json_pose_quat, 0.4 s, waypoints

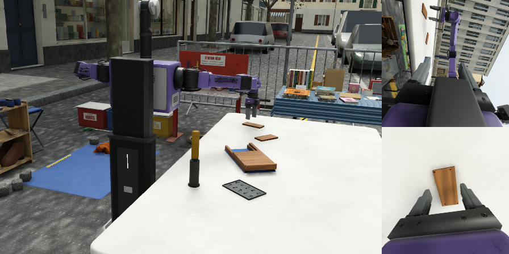R 570 -491 819, 0 -1 -100, 94 -34 0, 70. L 440 58 973, 0 -100 0, 0 0 100, 70. Base. Camera -1713 -798 1392, 92 28 -28, 30 -95 3
{"right": {"position": [0.570, -0.491, 0.819], "rotation": [0.002, 0.820, 0.573, -0.004], "gripper": 0.070}, "left": {"position": [0.440, 0.058, 0.973], "rotation": [0.706, 0.708, -0.001, -0.002], "gripper": 0.070}, "base": [0.000, 0.000, 0.000]}

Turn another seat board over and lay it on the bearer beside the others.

{"right": {"position": [0.579, -0.478, 0.777], "rotation": [0.002, 0.822, 0.569, 0.000]}}
